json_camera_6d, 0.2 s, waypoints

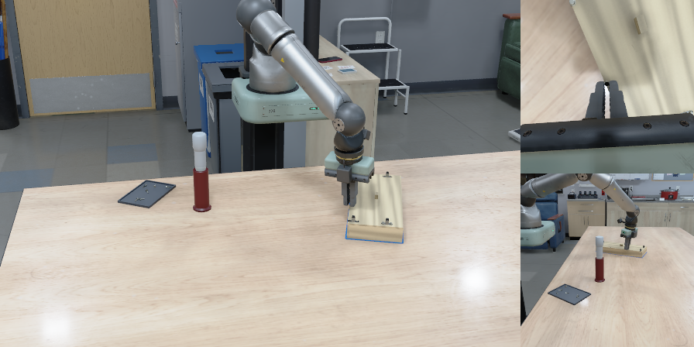R 222 67 1665, 8 86 51, 89 17 -42, 6. Base. Camera 771, 0 -92 -39
{"arm": {"position": [0.222, 0.067, 1.665], "rotation": [0.448, -0.485, 0.751, 0.890, 0.166, -0.424], "gripper": 0.006}, "base": [0.000, 0.000, 0.000]}

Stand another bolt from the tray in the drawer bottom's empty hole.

{"arm": {"position": [0.222, 0.068, 1.666], "rotation": [0.448, -0.485, 0.751, 0.890, 0.168, -0.423], "gripper": 0.000}, "base": [0.000, 0.000, 0.000]}
